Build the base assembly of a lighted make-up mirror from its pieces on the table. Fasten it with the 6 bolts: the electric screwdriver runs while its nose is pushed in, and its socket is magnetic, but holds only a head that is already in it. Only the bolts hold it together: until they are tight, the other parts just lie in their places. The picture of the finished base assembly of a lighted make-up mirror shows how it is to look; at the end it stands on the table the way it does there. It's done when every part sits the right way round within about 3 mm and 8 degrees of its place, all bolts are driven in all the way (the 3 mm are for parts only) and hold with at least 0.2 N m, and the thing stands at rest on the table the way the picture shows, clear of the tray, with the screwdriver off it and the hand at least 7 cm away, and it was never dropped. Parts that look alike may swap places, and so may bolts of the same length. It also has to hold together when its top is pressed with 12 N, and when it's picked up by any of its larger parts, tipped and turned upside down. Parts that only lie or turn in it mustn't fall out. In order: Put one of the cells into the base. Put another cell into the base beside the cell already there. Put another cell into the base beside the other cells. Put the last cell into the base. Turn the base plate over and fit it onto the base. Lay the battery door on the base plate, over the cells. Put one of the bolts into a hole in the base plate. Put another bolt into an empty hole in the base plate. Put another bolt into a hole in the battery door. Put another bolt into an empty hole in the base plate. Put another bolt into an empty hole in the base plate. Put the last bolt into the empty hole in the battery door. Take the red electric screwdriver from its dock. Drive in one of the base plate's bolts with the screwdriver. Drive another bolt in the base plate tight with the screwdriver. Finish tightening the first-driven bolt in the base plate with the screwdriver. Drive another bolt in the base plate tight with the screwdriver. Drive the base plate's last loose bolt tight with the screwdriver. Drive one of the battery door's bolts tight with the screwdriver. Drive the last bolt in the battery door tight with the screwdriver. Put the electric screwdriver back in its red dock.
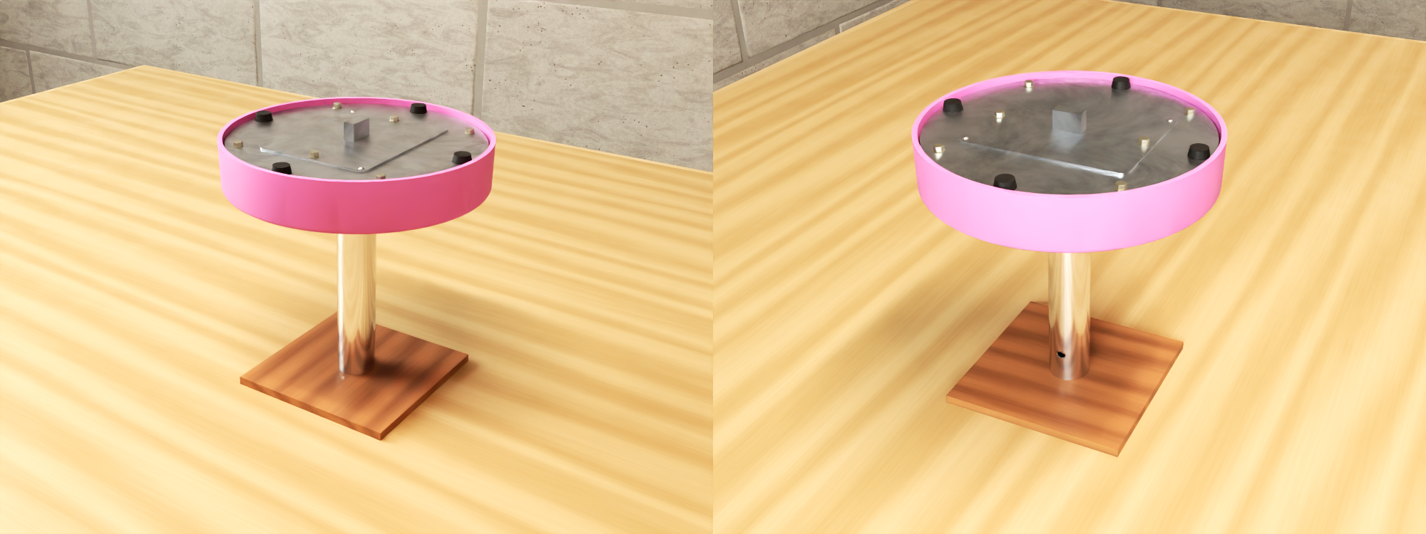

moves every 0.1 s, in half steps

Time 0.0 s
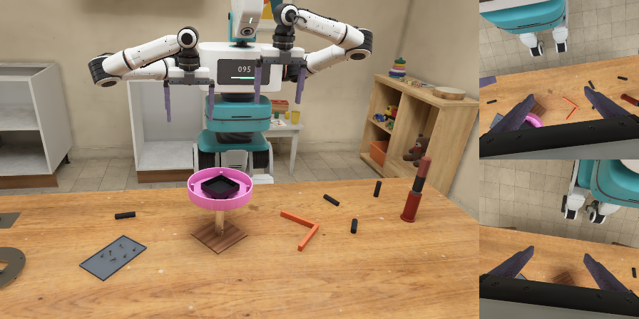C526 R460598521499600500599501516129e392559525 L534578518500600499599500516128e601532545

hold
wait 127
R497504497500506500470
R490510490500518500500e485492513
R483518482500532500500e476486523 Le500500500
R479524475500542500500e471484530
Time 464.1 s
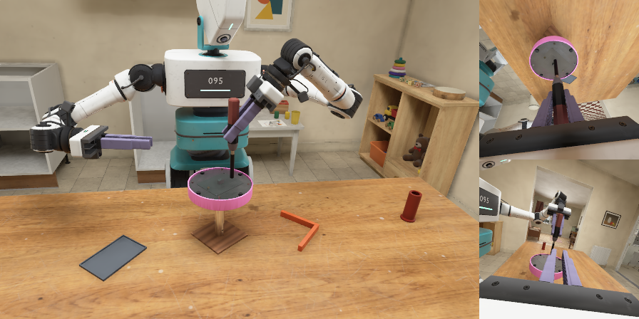C526 R447587447600500501501490400015e353600515 L495583452439578489516499401027e583570500

L569500500
L550500501
L530500501
hold
hold
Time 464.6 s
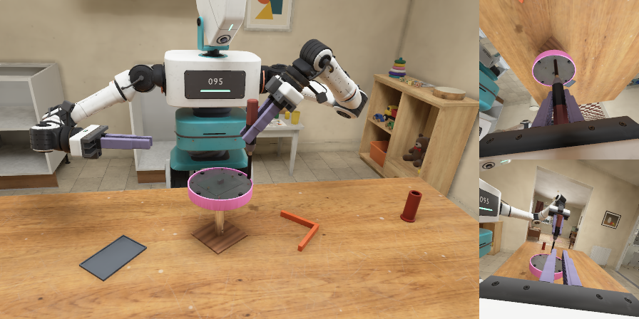C526 R446587447600500501501490400015e353601515 L505583451439579490516499401027e589571505

hold
hold
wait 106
L501502503
L500506504
L501506503
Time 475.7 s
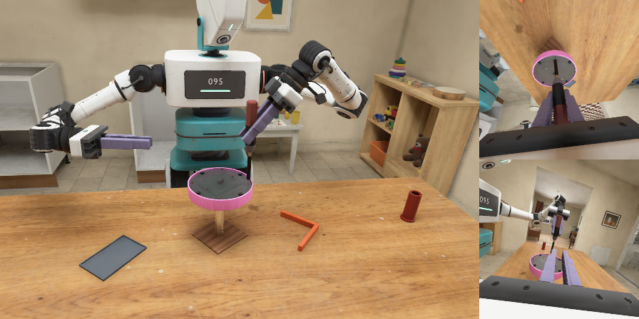C526 R446587447600500501501490400015e353601515 L505584452439579490516499401027e589571505

L502506501
L500504500
L500504500
L500504500
L500506500
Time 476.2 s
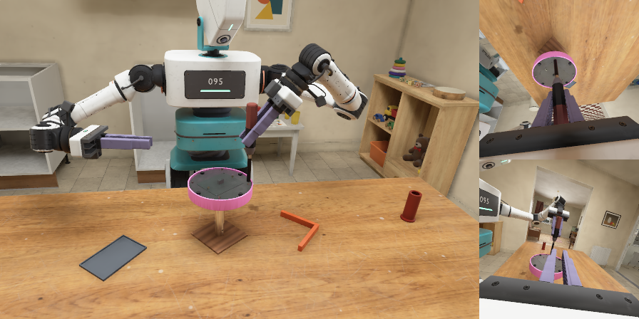C526 R446587447600500501501490400015e353601515 L505585452439579489516499401027e590572505

L499506502
L501508503
L502510501
L500510500
L500510500
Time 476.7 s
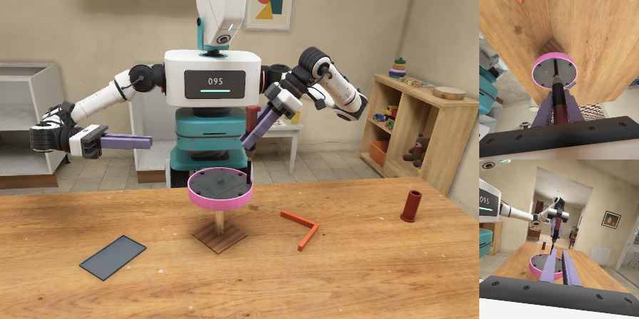C526 R446587447600500501501490400015e353601515 L505587452439578489516499401027e590574506

hold
L500508500
L500508500
L500510500
hold
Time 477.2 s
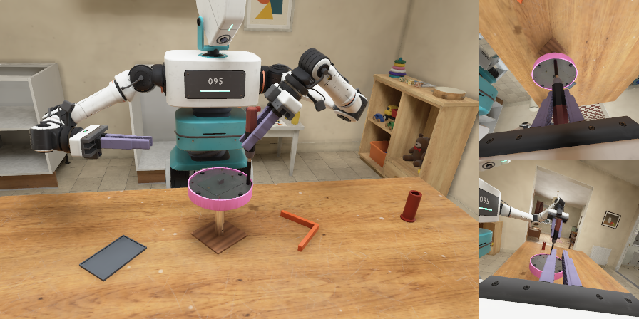C526 R446587447600500501501490400015e353601515 L505588452439578489516499401027e590574506

hold
L500508500
hold
L500510500
hold
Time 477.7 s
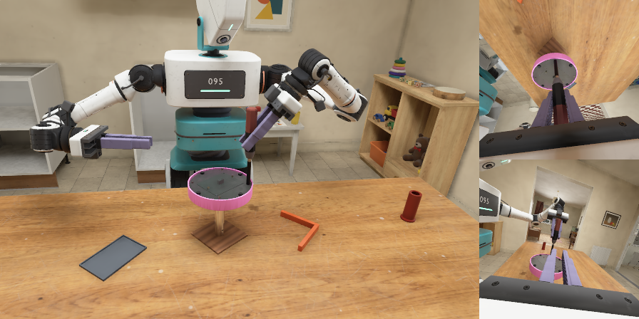C526 R446587447600500501501490400015e353601515 L505588452439578489516499401027e590574506

hold
L500510500
hold
L500510500
L500510500
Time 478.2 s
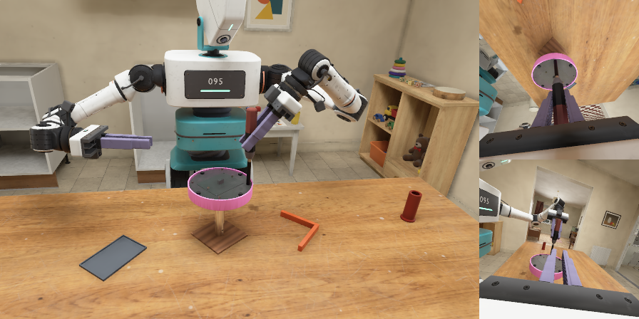C526 R446587447600500501501490400015e353601515 L505588452439578489516499401027e590574506

hold
hold
L500510500
hold
hold
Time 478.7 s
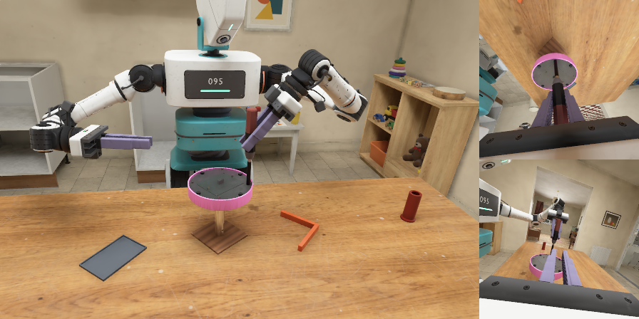C526 R446587447600500501501490400015e353601515 L505589452439578489516499401027e591575506

hold
L500512500
hold
hold
hold
L500512500
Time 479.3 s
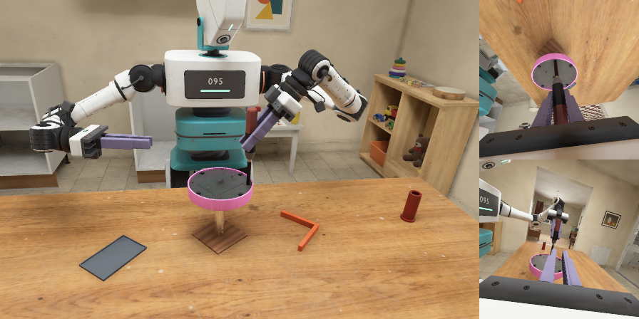C526 R446587447600500501501490400015e353601515 L505589452439578489516499401027e591575506

hold
hold
hold
hold
hold
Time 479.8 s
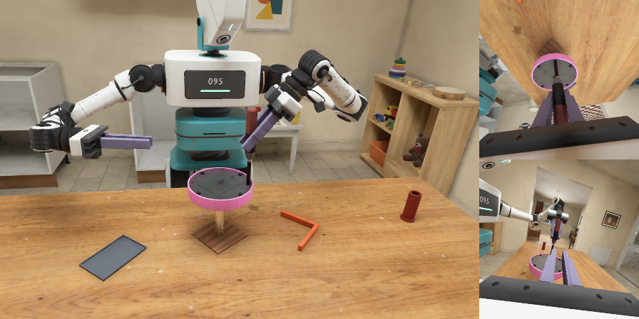C526 R446587447600500501501490400015e353601515 L505589452439578489516499401027e591575506

hold
hold
hold
hold
hold
hold
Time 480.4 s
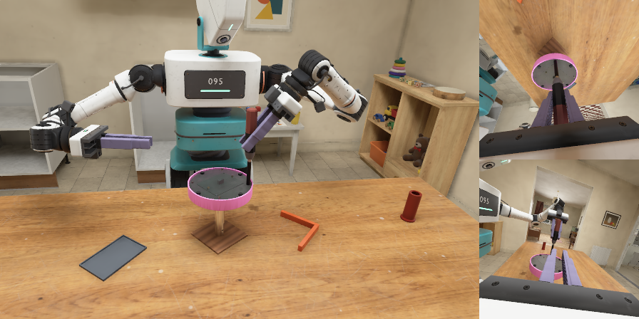C526 R446587447600500501501490400015e353601515 L505589452439578489516499401027e591575506

hold
hold
hold
hold
hold
hold
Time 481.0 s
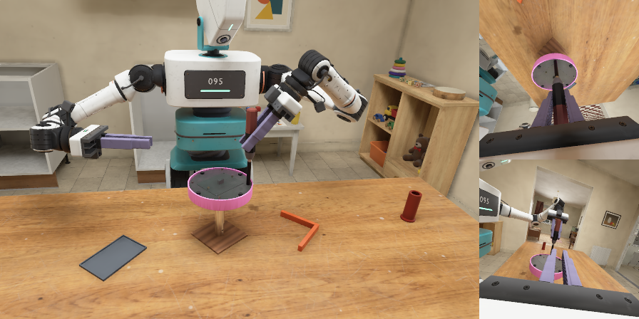C526 R446587447600500501501490400015e353601515 L505589452439578489516499401027e591575506

hold
hold
hold
hold
hold
L500504500
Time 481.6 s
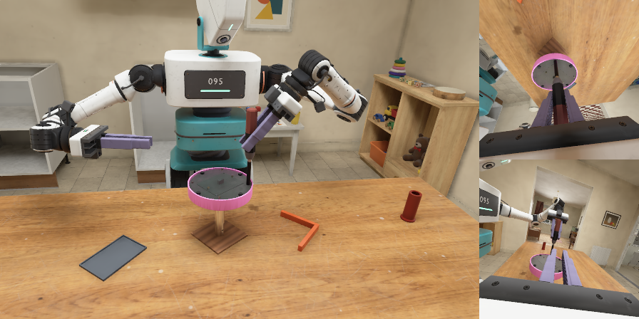C526 R446587447600500501501490400015e353601515 L505589452439578489516499401027e591575506

L500490500
L500478500
L499466502
L490464513
L473482526
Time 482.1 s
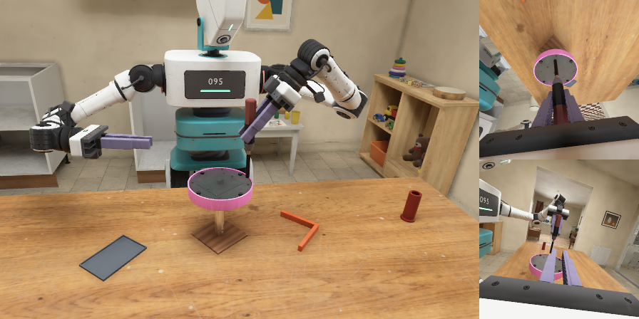C526 R446587447600500501501490400015e353601515 L503583454439579490516499401027e589571505

L459494539
L450498552
L446500559
L444500558
L452500548
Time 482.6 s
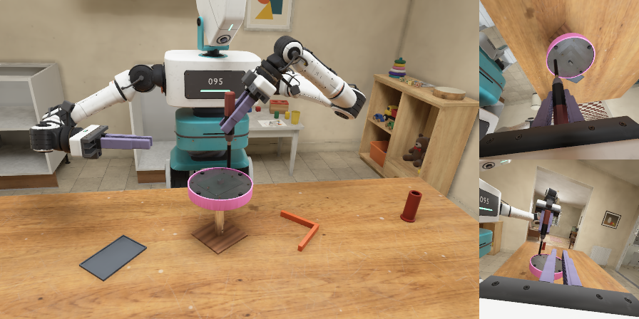C526 R446587447600500501501490400015e353601515 L489583468439579489516499401027e587571503

L465500533
L479500520
hold
hold
hold
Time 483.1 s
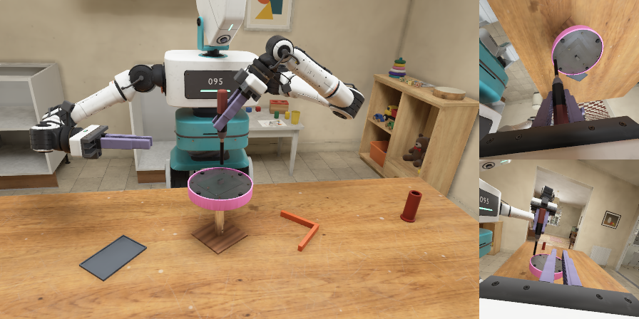C526 R446587447600500501501490400015e353601515 L485583472439579490516499401027e585571501

hold
hold
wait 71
L500500500e503494502
L501506498
L501510498
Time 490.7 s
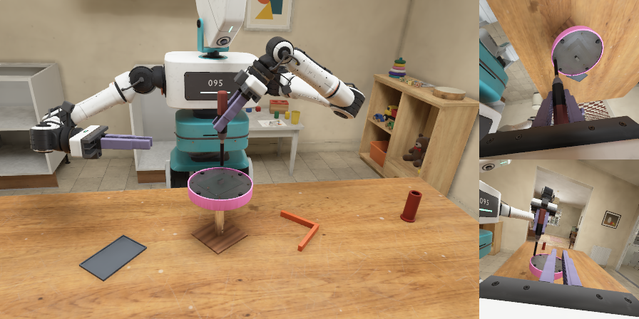C526 R446587447600500501501491400015e353602515 L485584471439579490516499401027e586570502

L500510500
L500508500
L500506500
L500506500
L500504500
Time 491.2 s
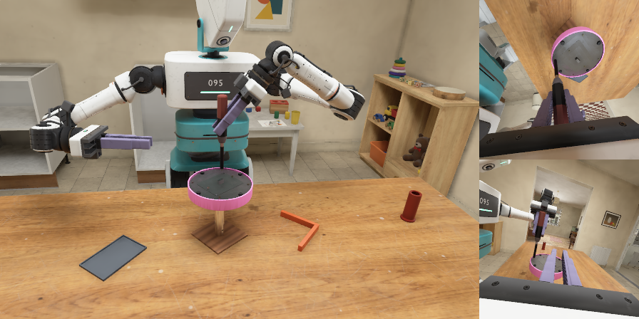C526 R446587447600500501501490400015e353601515 L485586471439579490516499401027e586572502

L500502500
hold
hold
L496500500
hold
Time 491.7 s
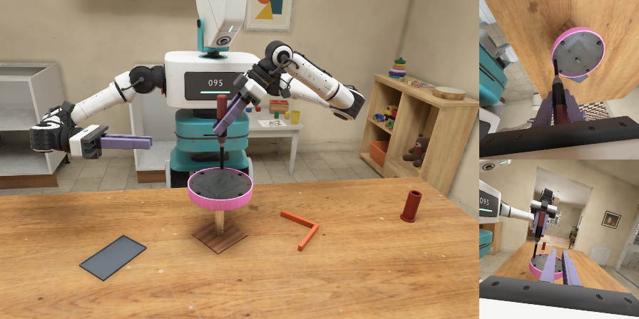C526 R447587447600500501501490400015e353601515 L485586471440579490516499401027e586572502

L498502499
hold
hold
hold
hold
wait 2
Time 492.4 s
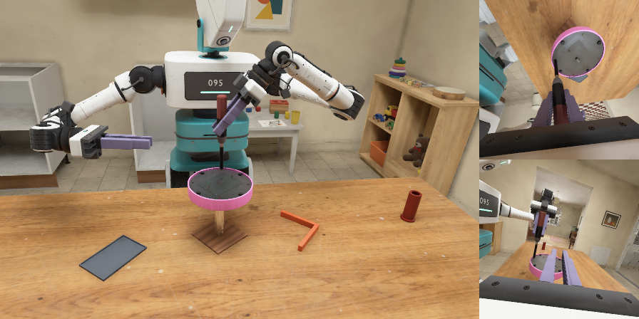C526 R446587447600500501501490400015e353601515 L485586471439579490516499401027e586572502

L500504500
L500506500
hold
L500506500
hold
L500508500
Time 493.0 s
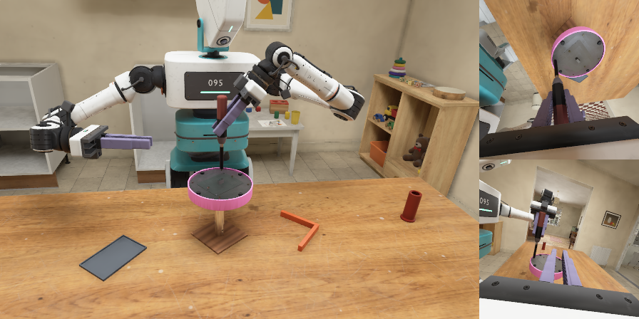C526 R446587447600500501501490400015e353601515 L485587471439578489516499401027e586572502

hold
hold
L500508500
hold
hold
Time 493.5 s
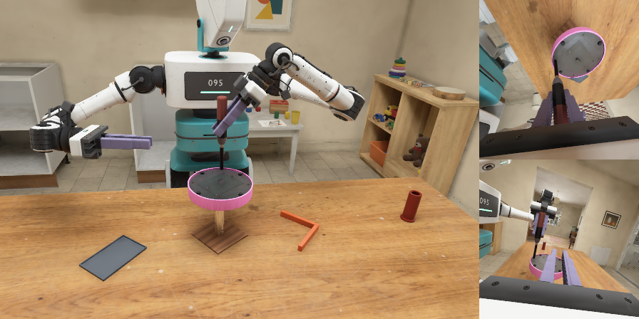C526 R446587447600500501501490400015e353601515 L485587471439578490516499401027e587573502

L500508500
hold
hold
L500508500
hold
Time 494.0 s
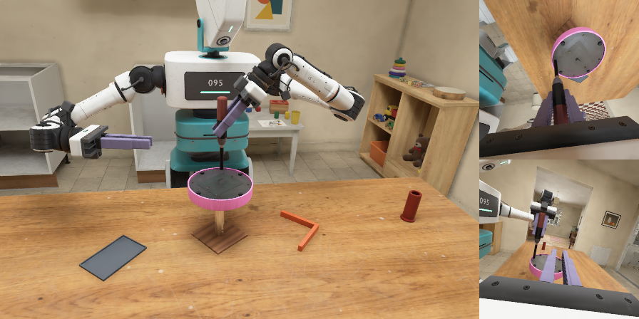C526 R446587447600500501501490400015e353601515 L485587471439578489516499401027e587573502

hold
hold
hold
L500508500
hold
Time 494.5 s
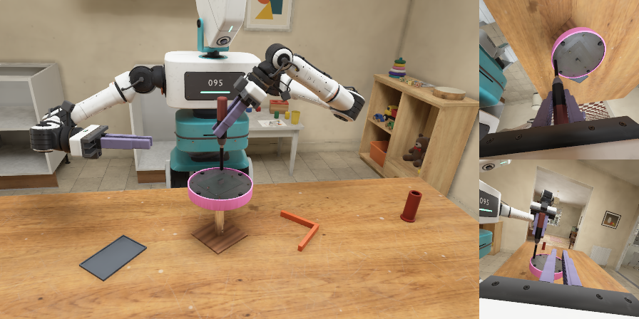C526 R446587447600500501501490400015e353601515 L485588471439578489516499401027e587573503

hold
hold
hold
hold
L499508497
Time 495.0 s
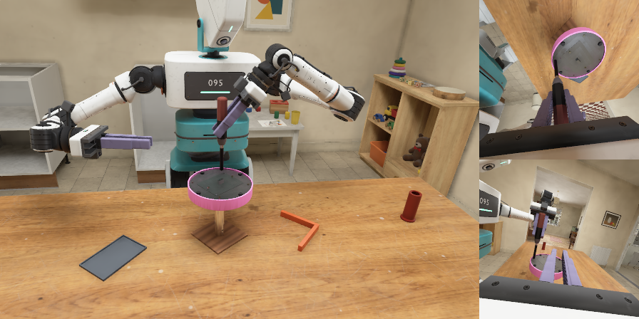C526 R446587447600500501501490400015e353601515 L485588471439578489516499401027e587573503

hold
L498510499
L498510499500500500500
hold
hold
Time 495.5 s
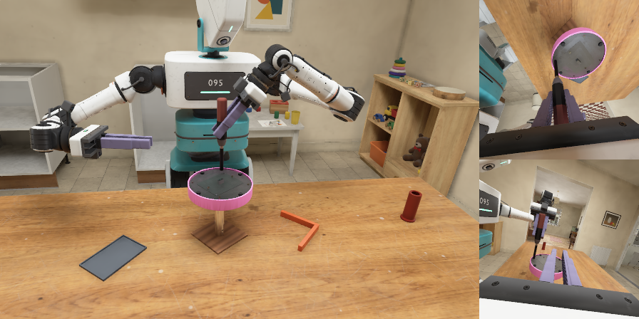C526 R446587447600500501501490400015e353601515 L485588471439579490516500401027e587573502

hold
hold
hold
L500508500
L500510500
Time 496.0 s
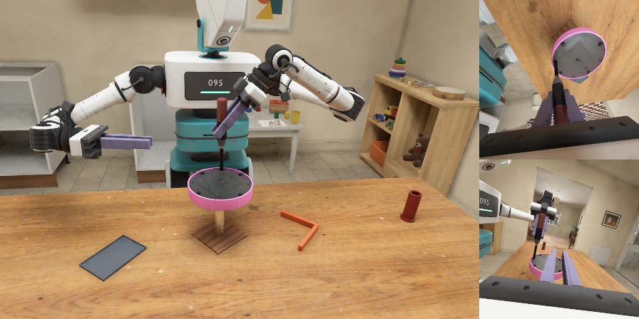C526 R446587447600500501501490400015e353601515 L485588471439578490516500401027e587573502

hold
L498508499
hold
L498510499
hold
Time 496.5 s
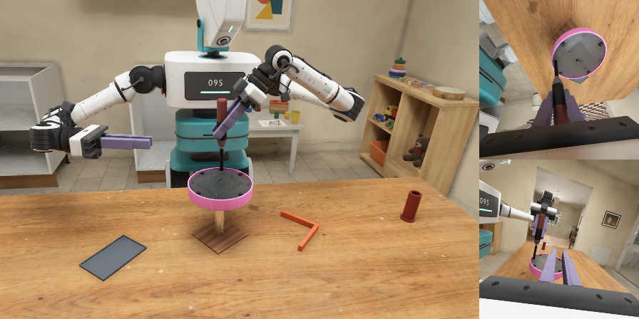C526 R446587447600500501501490400015e353601515 L485589471439579490516500401027e587574502

hold
hold
hold
hold
hold
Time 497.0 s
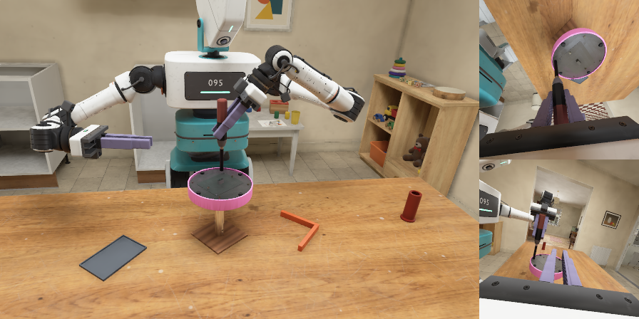C526 R446587447600500501501490400015e353601515 L485589471439579489517500402027e587574503

hold
L498510499
hold
L498508499
hold
hold
hold
L498510499
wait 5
Le453586478
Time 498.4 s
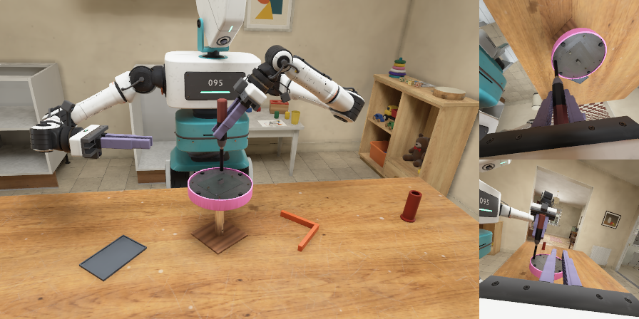C526 R446587447600500501501490400015e353601515 L485589471439579490516500401027e587574503

hold
L499510497
L501508498
hold
hold
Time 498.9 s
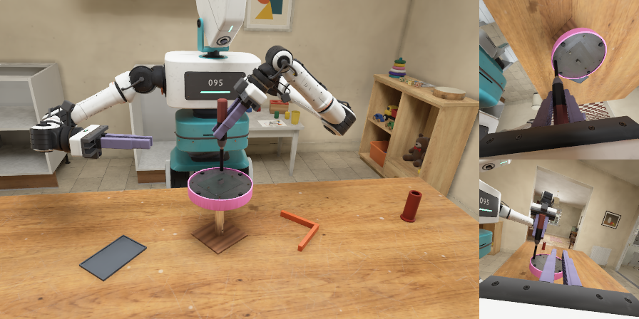C526 R446587447600500501501490400015e353601515 L485589471439578490516500401027e581584500

L498508499
hold
hold
L498510499
hold
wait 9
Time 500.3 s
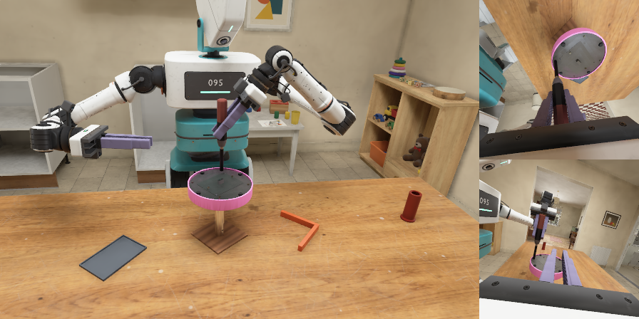C526 R446587447600500501501490400015e353601515 L485589471439578490516500401027e581584499

hold
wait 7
L498508499
L498496499
L498482499
L498472499
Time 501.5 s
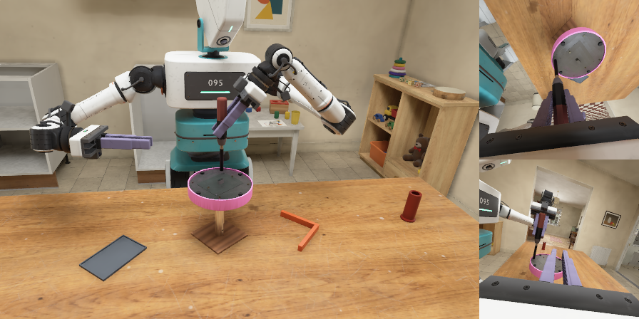C526 R446587447600500501501490400015e353601515 L485588471439579490516500401027e580583499

L500460496
L501472475
L499488449
L500496428
L503498419
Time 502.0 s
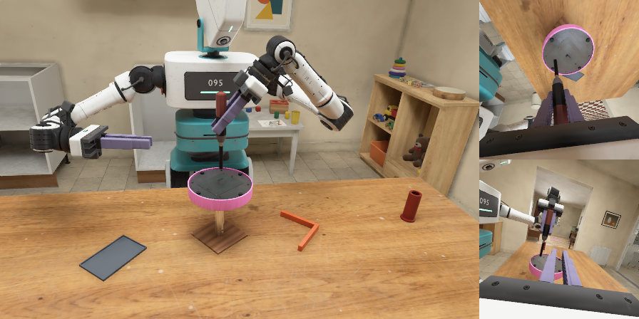C526 R446587447600500501501490400015e353601515 L485582461439579491516500401027e576578495

L503500414
L501500413
L502502416
L502500420
L502498436
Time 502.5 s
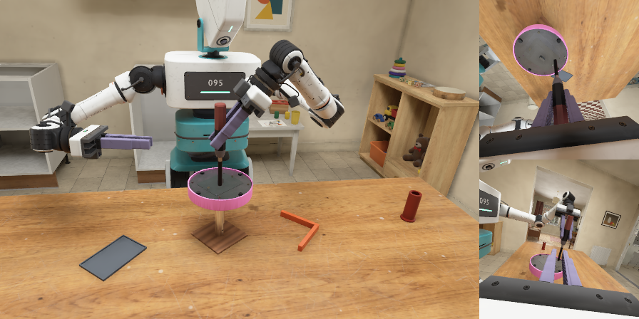C526 R446587447600500501501490400015e353601515 L485583438439579491515501401027e566574490

L501500454
L501498475
L500498493
hold
hold
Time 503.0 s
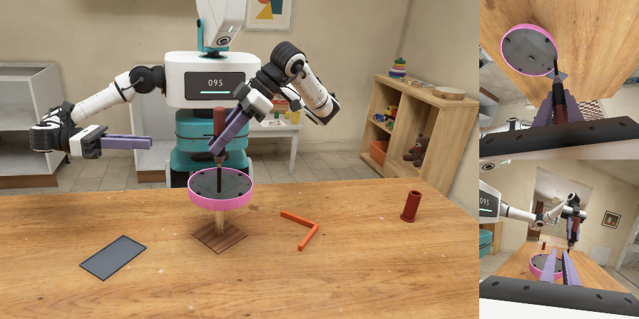C526 R446587447600500501501490400015e353601515 L485583432439579490516500401027e563572489

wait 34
L500500500
L502504501
L502508501
L500508500
L500506500
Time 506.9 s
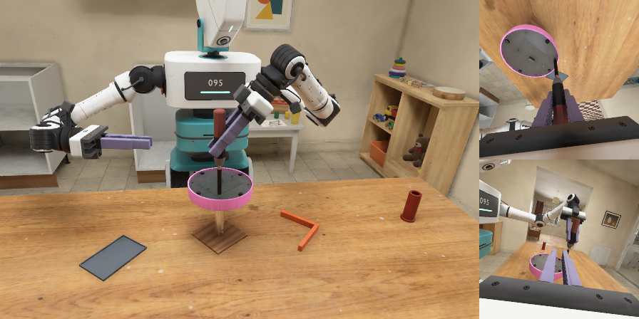C526 R446587447600500501501490400015e353601515 L485584432439579490516500401027e564573489

L500506500
L502508501
L500508500
L500510500
L500510500
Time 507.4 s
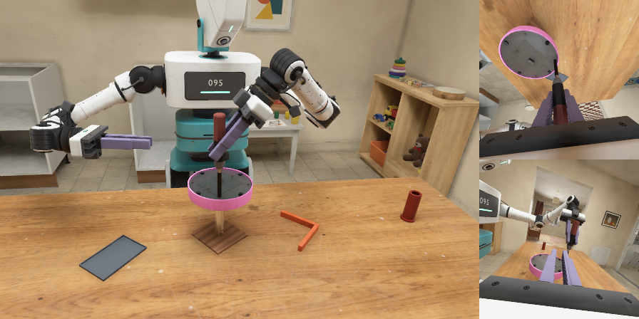C526 R446587447600500501501490400015e353601515 L485587432439579490516500401027e564575490

L500508500
L500510500
L500510500
L500512500
hold
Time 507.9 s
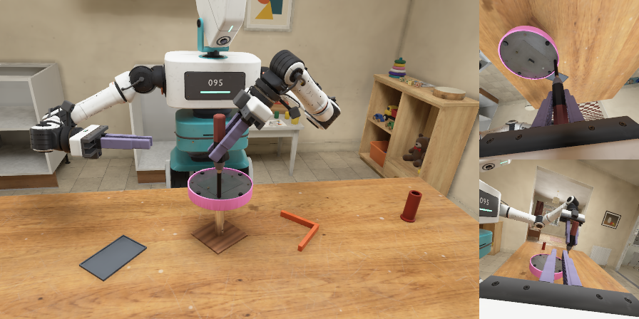C526 R446587447600500501501490400015e353601515 L485587432439578489516499401027e565575490

hold
L501510498
L501512498
hold
hold
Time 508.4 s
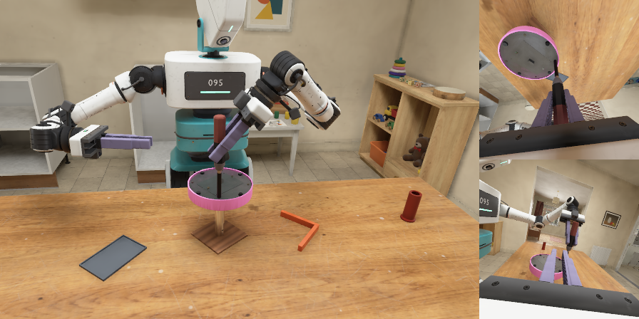C526 R446587447600500501501490400015e353601515 L485588432439578489516499401027e565576490

hold
L500512500
hold
L501512498
L501512498
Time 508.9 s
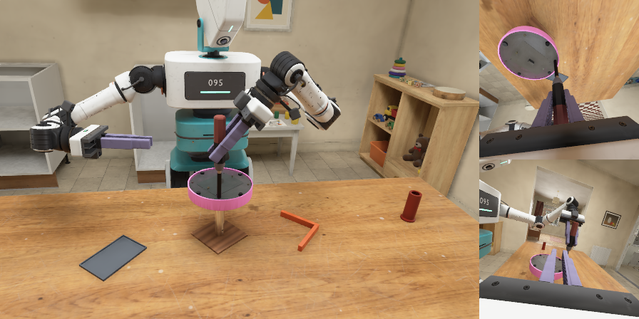C526 R446587447600500501501490400015e353601515 L485588432439578489516499401027e565576490

hold
L500512500
hold
hold
hold
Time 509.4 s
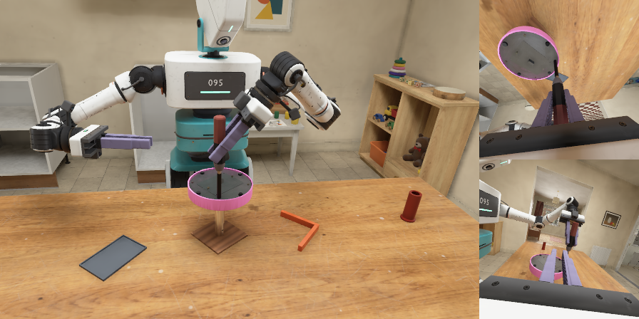C526 R446587447600500501501490400015e353601515 L485588432439578489516499401027e565576490

L501512498
hold
hold
hold
hold
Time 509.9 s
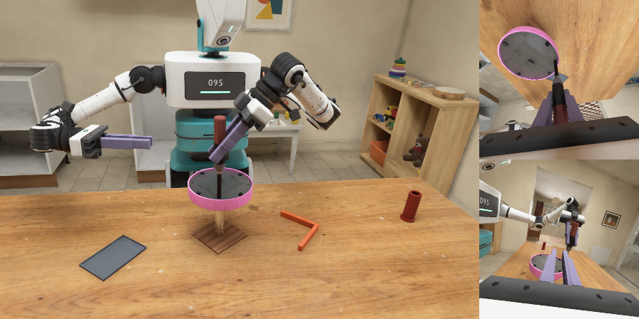C526 R446587447600500501501490400015e353601515 L485588432439578489516499401027e565576490

L500512500
hold
L500512500
L501512498
hold
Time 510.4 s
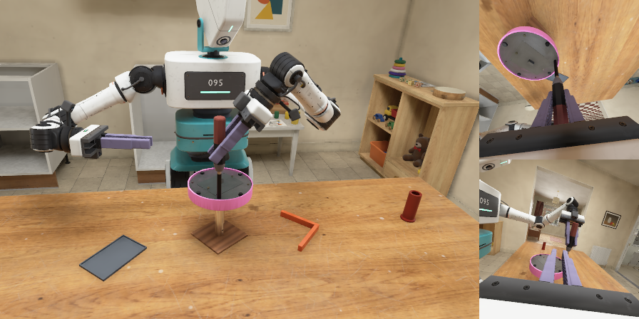C526 R446587447600500501501490400015e353601515 L485588432439578489516499401027e565576490

hold
hold
L500512500
hold
hold
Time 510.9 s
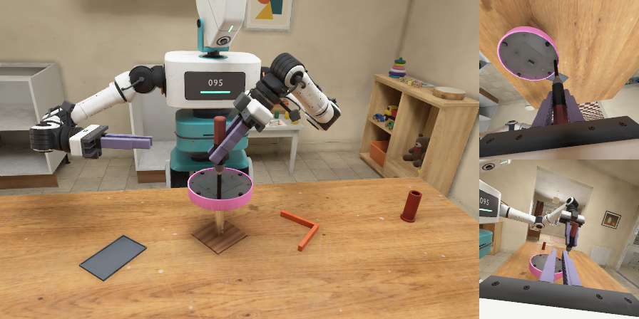C526 R446587447600500501501490400015e353601515 L485588432438578489516499401027e565576490

L498512499
hold
L501512498
hold
hold
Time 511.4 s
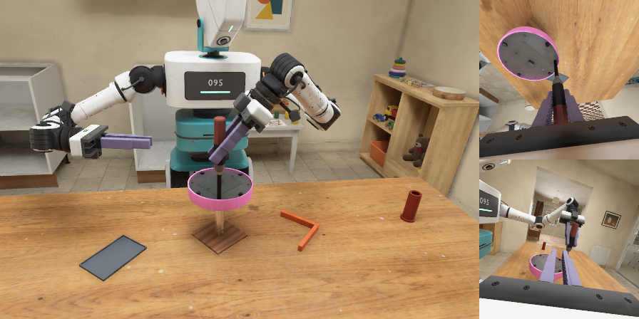C526 R446587447600500501501490400015e353601515 L485589432439578489516499401027e565576490

L500512500
L500514500
hold
hold
hold
hold
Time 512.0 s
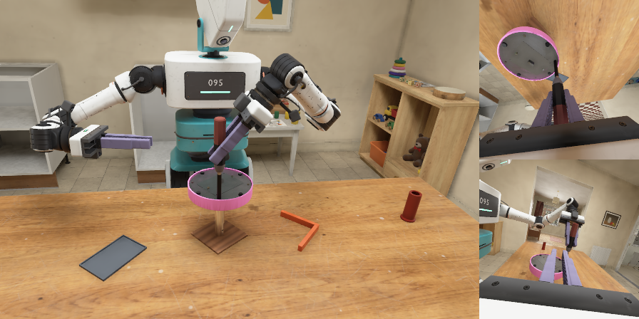C526 R446587447600500501501490400015e353601515 L485589432438578489516499401027e565577490

Le469538494
hold
hold
hold
hold
